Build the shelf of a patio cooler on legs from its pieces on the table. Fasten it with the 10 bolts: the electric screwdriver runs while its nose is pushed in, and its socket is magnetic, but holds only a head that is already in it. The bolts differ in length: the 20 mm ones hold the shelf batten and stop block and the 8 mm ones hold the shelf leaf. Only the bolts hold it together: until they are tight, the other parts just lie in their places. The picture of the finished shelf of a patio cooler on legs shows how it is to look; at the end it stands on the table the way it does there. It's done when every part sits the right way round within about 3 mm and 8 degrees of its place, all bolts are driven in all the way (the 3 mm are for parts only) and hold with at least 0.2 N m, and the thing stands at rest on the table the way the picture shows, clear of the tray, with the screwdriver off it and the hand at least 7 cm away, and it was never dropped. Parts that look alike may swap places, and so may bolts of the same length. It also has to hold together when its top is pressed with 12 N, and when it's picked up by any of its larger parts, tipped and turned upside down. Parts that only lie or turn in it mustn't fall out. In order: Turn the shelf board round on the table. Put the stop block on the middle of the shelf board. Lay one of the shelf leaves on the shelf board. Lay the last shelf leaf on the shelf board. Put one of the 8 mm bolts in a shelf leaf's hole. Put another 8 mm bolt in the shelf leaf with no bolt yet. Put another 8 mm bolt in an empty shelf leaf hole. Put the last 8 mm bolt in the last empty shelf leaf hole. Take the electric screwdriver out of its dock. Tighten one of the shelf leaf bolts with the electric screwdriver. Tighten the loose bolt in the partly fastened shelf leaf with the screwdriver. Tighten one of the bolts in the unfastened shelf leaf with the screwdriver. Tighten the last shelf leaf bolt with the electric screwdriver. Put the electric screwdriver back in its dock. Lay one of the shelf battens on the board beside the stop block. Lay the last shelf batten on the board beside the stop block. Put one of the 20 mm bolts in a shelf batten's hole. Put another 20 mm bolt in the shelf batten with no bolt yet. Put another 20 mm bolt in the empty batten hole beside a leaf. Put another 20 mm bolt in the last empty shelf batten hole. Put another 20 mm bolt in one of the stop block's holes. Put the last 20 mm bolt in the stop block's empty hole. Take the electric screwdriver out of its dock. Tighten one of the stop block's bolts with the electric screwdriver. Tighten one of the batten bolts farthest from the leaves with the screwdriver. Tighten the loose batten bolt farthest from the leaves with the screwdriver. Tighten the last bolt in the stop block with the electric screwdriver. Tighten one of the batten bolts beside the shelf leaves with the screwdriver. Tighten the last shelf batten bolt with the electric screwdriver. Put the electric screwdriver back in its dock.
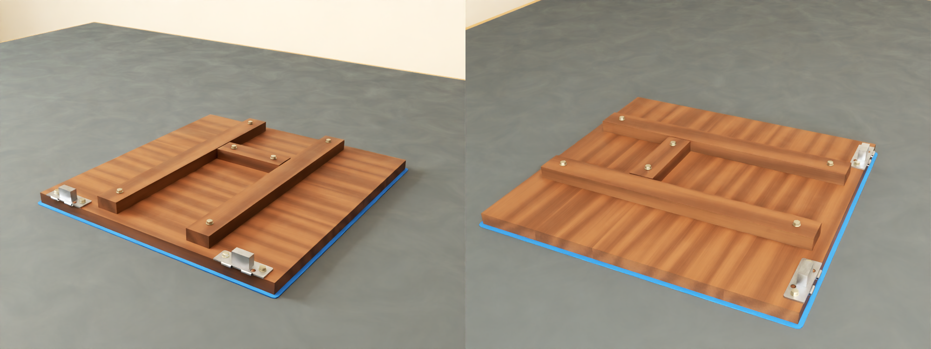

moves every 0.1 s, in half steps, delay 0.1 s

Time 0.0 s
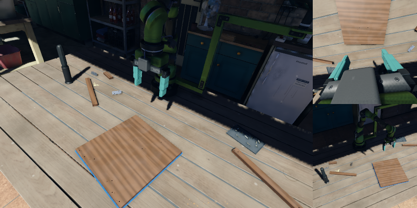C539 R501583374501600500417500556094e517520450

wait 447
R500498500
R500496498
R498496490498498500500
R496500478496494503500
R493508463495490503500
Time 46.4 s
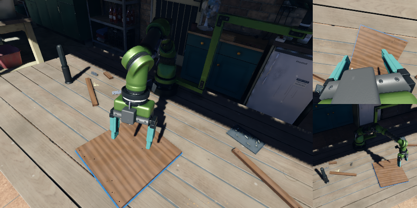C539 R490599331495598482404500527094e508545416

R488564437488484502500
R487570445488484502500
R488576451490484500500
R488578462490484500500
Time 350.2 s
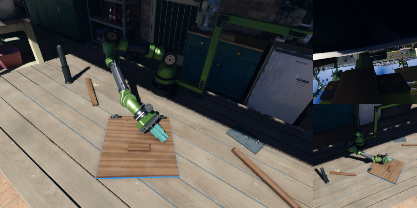C539 R521642369574548454553500585006e450572456

R487470507507500513500
R478468514512498518500
R469470520514498522500
R462476524515498524500e547418511
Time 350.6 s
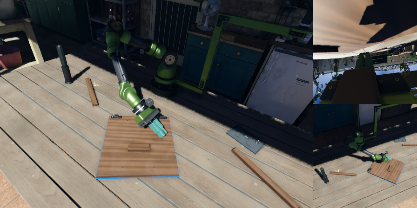C539 R518635371570557457553500585006e456559457

R454482527517498525500
R451488528518498527500
R451492530518498527500
R449494530518498527500
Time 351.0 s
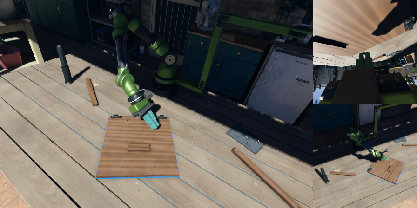C539 R508631377558574466552499586006e467542459

R449494528516498527500e547458503
R449496530516498529500
R447498533518498529500
R445498531518498529500
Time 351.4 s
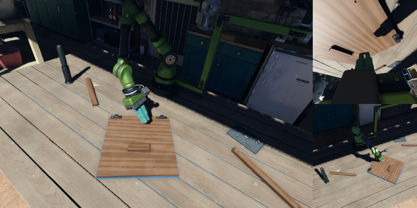C539 R497630384541588477551499586006e478532459

R445498531518498529500
R445500533518498529500
R448504535516498529500
R449506532516498529500
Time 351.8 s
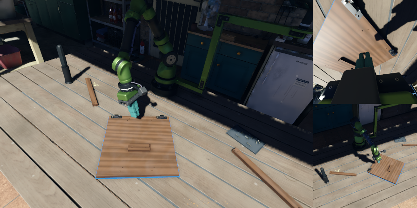C539 R487629390523597488550499587006e487527458

R451508530516498529500e514496489
R454512527516500527500
R462516524515500524500
R473516518512498520500
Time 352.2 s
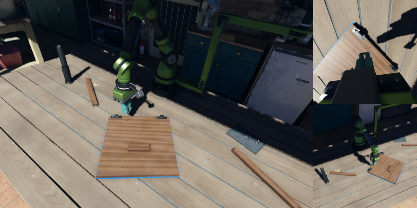C539 R476631397502600500549499587006e491525456

R482516512507498515500
R491512506504500509500
R496508503
R500504500
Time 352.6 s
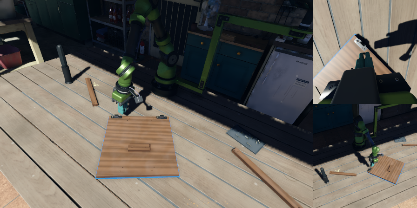C539 R470634401488599508549498587006e492526452

hold
hold
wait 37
R500502500
R500506498
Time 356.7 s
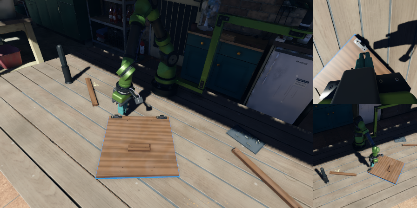C539 R470635401488599509549498587006e492526452

R500510498
R498518500
R498524500
R500526500
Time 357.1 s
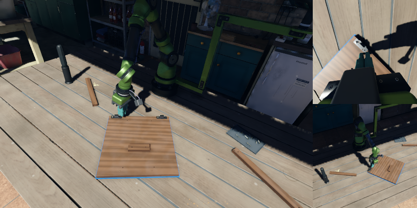C539 R470638401488599509549498587006e491527451

R502524498
R500518500
R498510500
R500506500
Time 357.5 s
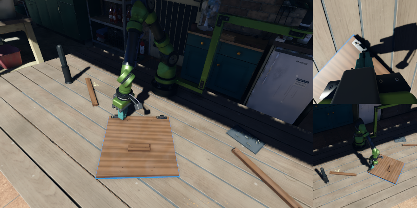C539 R470643401488599509549498587006e489529448

hold
R500502502
R499502504
R498502502
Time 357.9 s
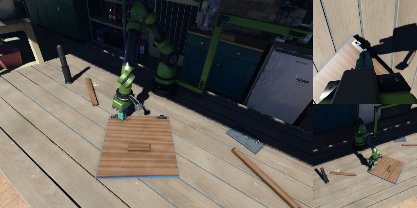C539 R470643401487599509549499587006e489530448

R500502498
hold
R501502496
R502502498
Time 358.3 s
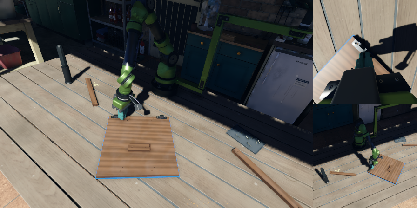C539 R470643401488599509549498587006e489530448

R504502499
R504502501
R503502504
hold
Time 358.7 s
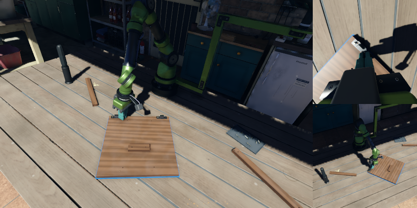C539 R470643401487599509549499587006e489530448

R498502502
hold
R498500500
R498500498
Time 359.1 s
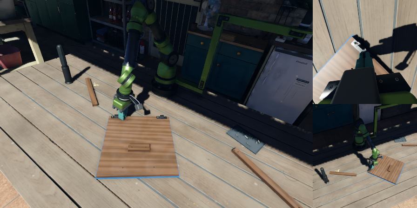C539 R470644401488599509549498587006e489530448

hold
R500500498
R500500498
hold
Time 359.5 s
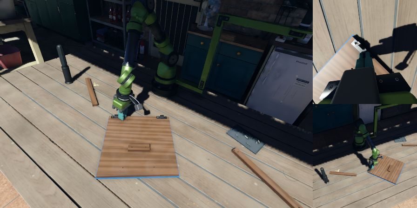C539 R470644401488599509549498587006e488530448

R500502500
hold
hold
hold
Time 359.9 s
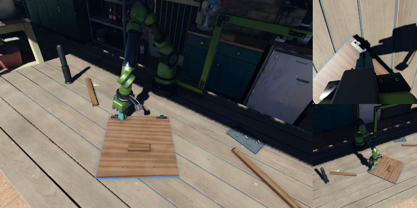C539 R470644401488599509549498587006e488530447

hold
hold
hold
hold
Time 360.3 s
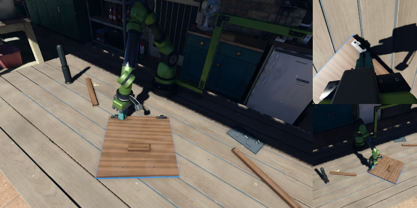C539 R470644401488599509549498587006e488530447

hold
hold
hold
R500500500500500500515
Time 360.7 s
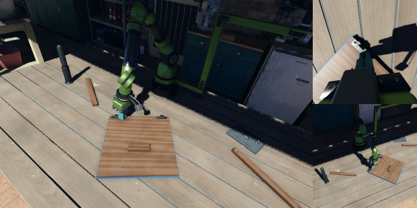C539 R470644401488599509549498587006e488530447

R500500500500500500504
R500498500
R500492500
R500482500
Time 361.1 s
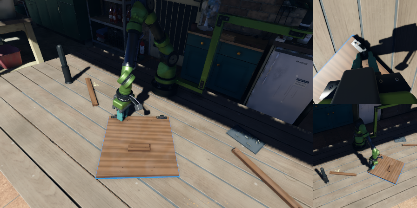C539 R470644401488599509549498587017e488530447

R500472500500500500512
R500470500
R500474500
R500484502
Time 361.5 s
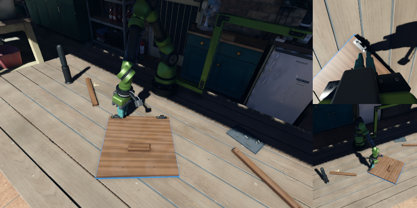C539 R470639401488599509549499587011e491527450

R500494500
hold
R500500500
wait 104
R502494500
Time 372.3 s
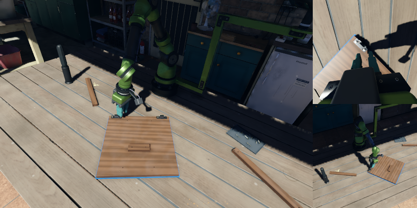C539 R470636401488599509549498587022e492527451

R505486497500500500505
R516478491500498500500
R531474484
R553474477500496498500e517492503
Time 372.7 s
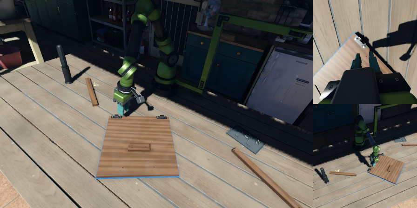C539 R472633400488599509548498588027e494526452

R571478470498494498497
R583484465498494498500
R591488464499494496500
R593492465499494496500
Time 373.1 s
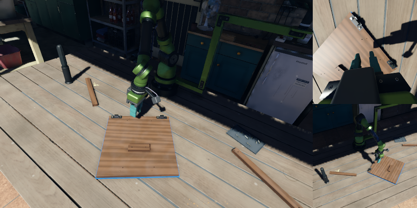C539 R489629393489599507544499590027e499524451

R594496469499494496500
R592498472497494496500
R591498474e511508473
R591496474500496498500
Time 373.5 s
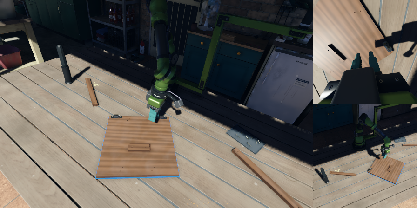C539 R509628386490599506540499591024e503525446

R593496474497494496500
R595498477497494496500
R596500479499494496500
R594504479499494496500
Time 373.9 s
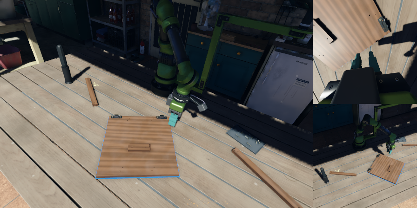C539 R527627381492600504537499593024e507527439

R594506481497494496500
R595506483498494498500e527522460
R595504485498494498500
R593502488499494496500
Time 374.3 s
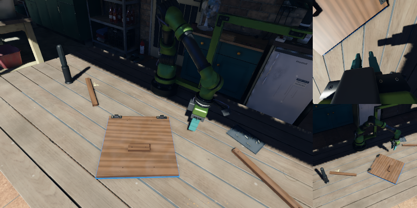C539 R548628377493600503533499594024e513531430

R594502492499494496500
R595506494497494496500
R597510493497494496500
R597510495499494496500
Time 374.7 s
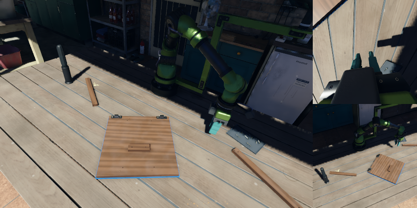C539 R569629375495600502529499596024e523536423

R595510498e551534472
R594508500498496498500
R592508500497494496500
R590510503499494496500
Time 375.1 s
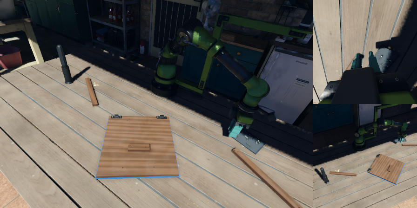C539 R590631374496600502525499597024e535544417

R591514505499494496500
R591522508497494496500
R585530510497494496500
R571534506499494496500e547552491
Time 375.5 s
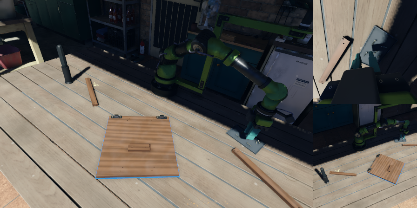C539 R612635376499600501520500598024e549552415

R552532504e530552486
R531524504500498498500
R516516501e505520493
R506508499
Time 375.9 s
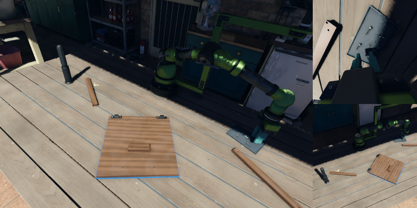C539 R622641377500600501518499598024e557562413

hold
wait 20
R500500500500500500497
R500504502
R500510502
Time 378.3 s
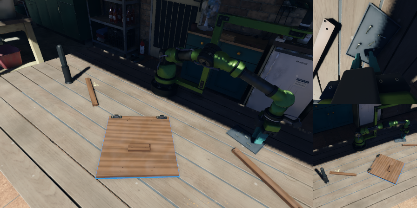C539 R622642377500600500518499598024e557563412

R500516502
R503520504
R501520504500500500497
R500516502
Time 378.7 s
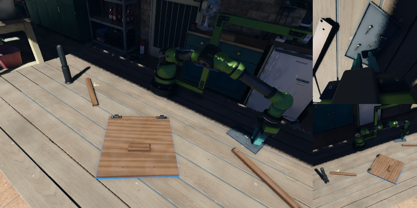C539 R623644377500600500518499598021e557565412

R500508500
R500504500
hold
hold
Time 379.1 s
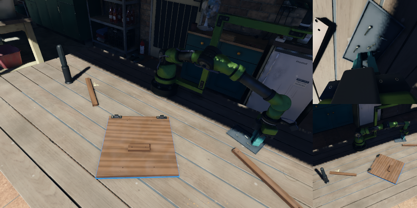C539 R623647377500600500517500598018e557566411

R500502500500500500497
hold
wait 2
R500502500500500500497
hold
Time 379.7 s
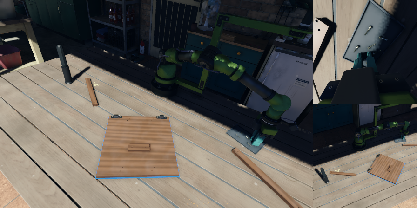C539 R623647377500600500518500598015e557566411

R500502500500500500497
hold
hold
hold
R500502500500500500497
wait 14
R498498500500498500500
